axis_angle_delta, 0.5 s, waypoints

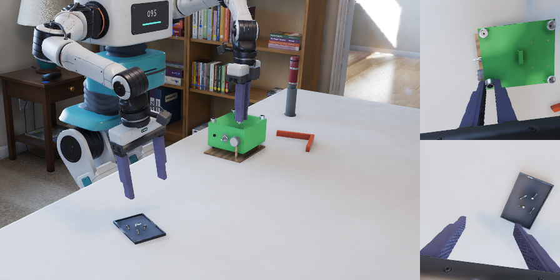R 510 -511 82, 1 19 -98, -21 -96 -19, 92. L 524 -52 138, 0 0 -100, 0 100 0, 16. Camera 1226 -1449 615, -47 81 -34, 86 51 3

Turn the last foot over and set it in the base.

right position: 1.3 -5.7 -1.9; rotation: -0.64 0.09 -0.77 16.6
left position: 0.0 0.0 0.0; rotation: -0.20 0.98 0.09 0.1; gripper: 0.0
